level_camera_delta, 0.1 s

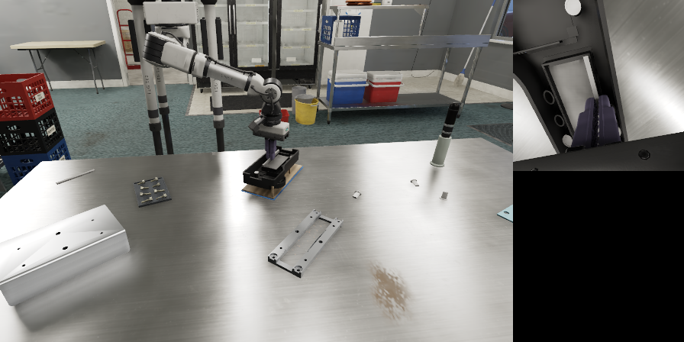R 45 452 958, 1 100 5, -88 -2 47, 4. Base. Camera 520, 0 47 88, 100 1 0

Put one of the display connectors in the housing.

R501501500499500500496
